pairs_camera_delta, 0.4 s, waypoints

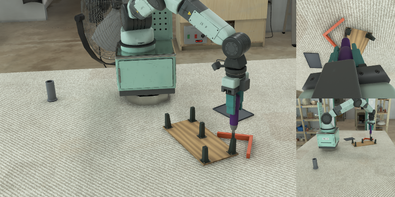R 294 33 1472, 5 91 42, -67 35 -66, 35. Camera 840, -4 -91 -42

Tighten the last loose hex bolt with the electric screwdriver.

position x=+6 y=-10 z=-3 rotation rx=+0.1 ry=+0.0 rz=-0.1 grip=-35
